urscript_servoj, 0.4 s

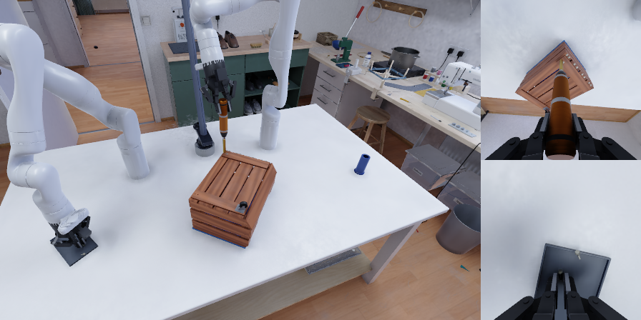R joints -37 37 -4 119 5 24 72, 378 -541 28, 1 0 -100, 69 -72 0, 8. L joints 49 5 -36 96 32 83 83, 252 24 382, 48 7 -88, -14 99 0, 31. Camera 1016 -216 807, -71 29 -64, 36 93 3
servoj([-0.6445, 0.6433, -0.0696, 2.0762, 0.0948, 0.4219, 1.2646]) # right
rq_move(231) # right
servoj([0.8536, 0.0796, -0.6247, 1.6772, 0.5540, 1.4481, 1.4434]) # left
rq_move(164) # left

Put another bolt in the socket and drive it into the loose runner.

servoj([-0.6452, 0.6448, -0.0702, 2.0768, 0.0944, 0.4199, 1.2649]) # right
rq_move(228) # right
servoj([0.8548, 0.0794, -0.6261, 1.6977, 0.5547, 1.4323, 1.4314]) # left
rq_move(252) # left
